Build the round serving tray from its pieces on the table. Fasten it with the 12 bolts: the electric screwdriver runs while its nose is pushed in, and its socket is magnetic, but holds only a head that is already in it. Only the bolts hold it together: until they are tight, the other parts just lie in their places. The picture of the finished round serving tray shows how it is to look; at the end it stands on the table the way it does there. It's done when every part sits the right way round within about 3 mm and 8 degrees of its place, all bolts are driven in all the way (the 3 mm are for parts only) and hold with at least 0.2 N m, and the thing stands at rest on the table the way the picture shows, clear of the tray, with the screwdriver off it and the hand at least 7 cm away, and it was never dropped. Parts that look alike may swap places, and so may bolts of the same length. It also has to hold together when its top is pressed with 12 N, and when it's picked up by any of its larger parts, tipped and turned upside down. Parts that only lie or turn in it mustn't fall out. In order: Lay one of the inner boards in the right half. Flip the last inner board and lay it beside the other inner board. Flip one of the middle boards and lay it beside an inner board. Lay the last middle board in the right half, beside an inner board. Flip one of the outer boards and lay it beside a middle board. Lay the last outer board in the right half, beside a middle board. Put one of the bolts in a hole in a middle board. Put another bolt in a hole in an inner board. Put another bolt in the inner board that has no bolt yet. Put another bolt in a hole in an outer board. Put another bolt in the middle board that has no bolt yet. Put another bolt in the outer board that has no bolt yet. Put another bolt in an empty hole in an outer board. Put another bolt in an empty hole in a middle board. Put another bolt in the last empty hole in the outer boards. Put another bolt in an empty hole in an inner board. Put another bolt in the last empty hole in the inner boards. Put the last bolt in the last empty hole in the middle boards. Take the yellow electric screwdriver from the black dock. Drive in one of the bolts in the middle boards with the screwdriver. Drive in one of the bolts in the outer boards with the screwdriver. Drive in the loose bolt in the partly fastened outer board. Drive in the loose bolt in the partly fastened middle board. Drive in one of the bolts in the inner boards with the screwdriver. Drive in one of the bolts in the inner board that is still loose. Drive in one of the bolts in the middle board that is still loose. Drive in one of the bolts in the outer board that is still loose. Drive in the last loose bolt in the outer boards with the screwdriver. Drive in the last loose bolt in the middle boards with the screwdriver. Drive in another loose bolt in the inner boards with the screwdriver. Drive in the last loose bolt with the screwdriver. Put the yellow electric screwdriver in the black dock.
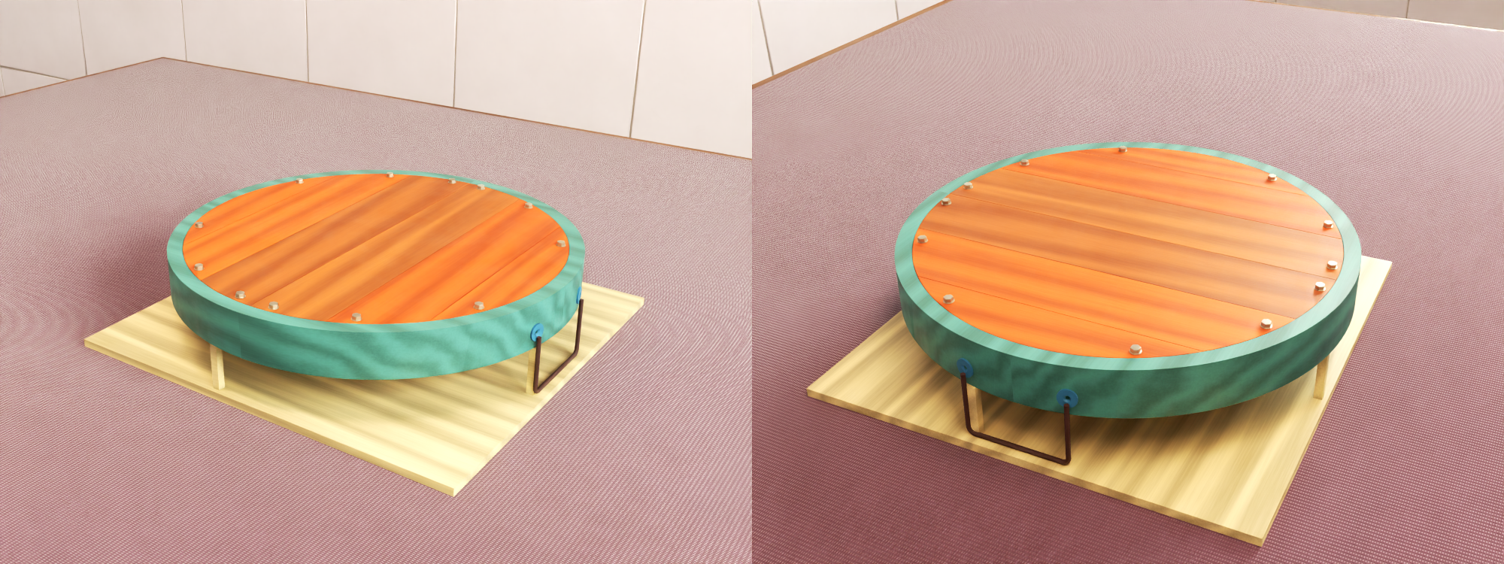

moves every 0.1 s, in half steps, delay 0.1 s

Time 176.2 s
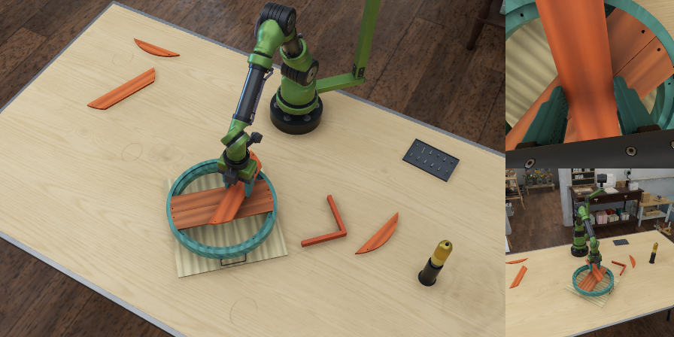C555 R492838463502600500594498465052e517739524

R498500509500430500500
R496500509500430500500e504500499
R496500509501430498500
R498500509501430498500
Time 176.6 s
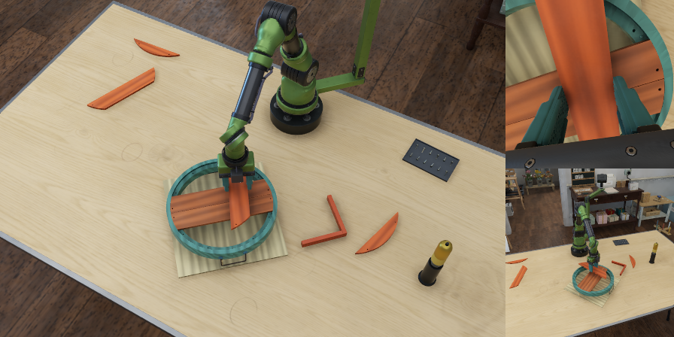C555 R491838466502600501599498516052e517739525

R496500511500430500500e502498501
R496500511500430500500
R496500509502430500500
R496502509502432500500e504500499
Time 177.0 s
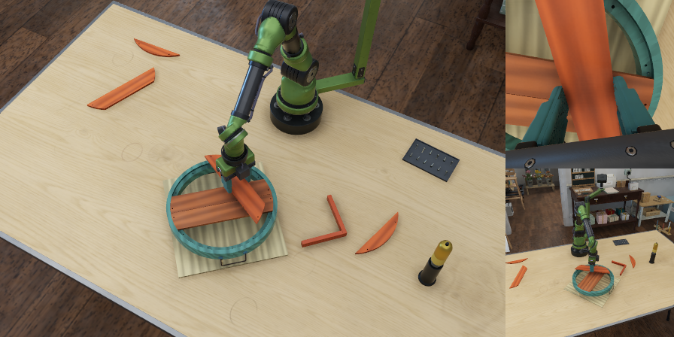C555 R490838468502600502578497562052e517739525

R496502507500432500500
R497500507500430500500
R496498507502430500500e505498503
R498500509502430500500
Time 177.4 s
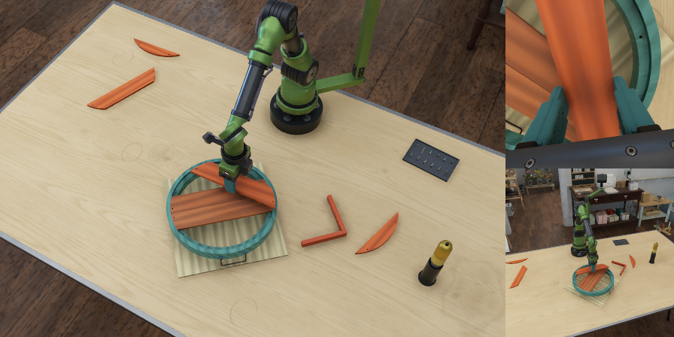C555 R489838469500600504537497593052e518738526

R499500506500430500500
R497500507500432500500
R497500505502446500500e506498501
R497500505502466500500
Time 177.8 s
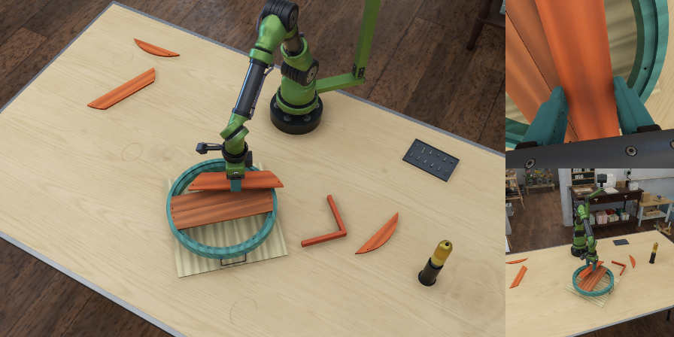C555 R489838471498600504488496599052e518738527

R499500502500482500500
R499500504
hold
R499500502
